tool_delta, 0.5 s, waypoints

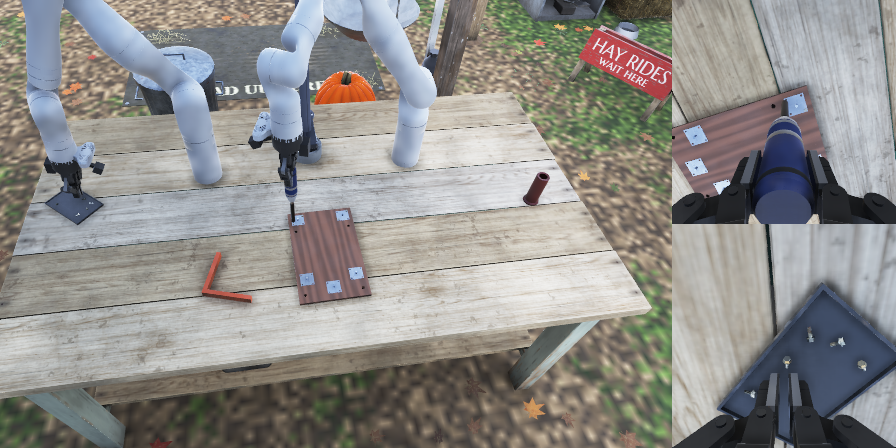R -743 1040 943, -14 99 -2, 10 0 -100, 7. L -91 862 856, 1 100 -1, 14 1 99, 34. Camera 1844, 3 78 63, 100 -3 0

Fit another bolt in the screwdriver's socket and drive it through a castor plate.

R500502504500500500502 L501501502500500500466
